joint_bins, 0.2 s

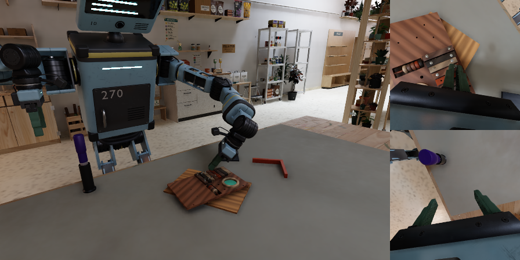R joints 118 77 -87 134 -81 97 -29, 338 -331 282, 0 0 -100, 100 -7 0, 85. L joints 89 32 -89 58 116 -82 -111, 514 198 57, -39 -46 -80, -77 64 0, 6. Torso joints 457. Base. Camera 1142 -281 472, -80 51 -31, 55 83 -3

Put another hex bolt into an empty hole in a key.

128 128 128 128 128 128 128 198 127 127 128 126 128 128 127 0 128 128 128 128
